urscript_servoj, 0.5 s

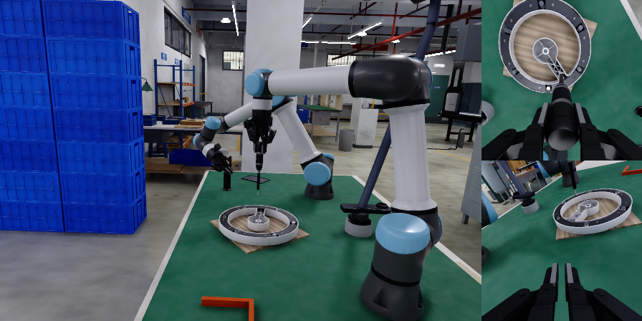R joints -20 33 86 55 65 30, 537 -343 142, -61 68 -40, 79 55 -28, 8. L joints 42 12 81 94 90 -87, 400 -71 314, 0 -1 -100, 77 -64 1, 29. Camera 462 1150 542, 1 -97 -23, -100 -2 3
servoj([-0.3521, 0.5770, 1.5059, 0.9662, 1.1274, 0.5185]) # right
rq_move(231) # right
servoj([0.7373, 0.2129, 1.4214, 1.6379, 1.5670, -1.5253]) # left
rq_move(168) # left

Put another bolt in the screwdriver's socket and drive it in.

servoj([-0.5681, 0.3560, 1.7729, 1.3391, 1.2697, 0.7595]) # right
rq_move(228) # right
servoj([0.8153, -0.0015, 1.7542, 1.7526, 1.5682, -1.4476]) # left
rq_move(255) # left
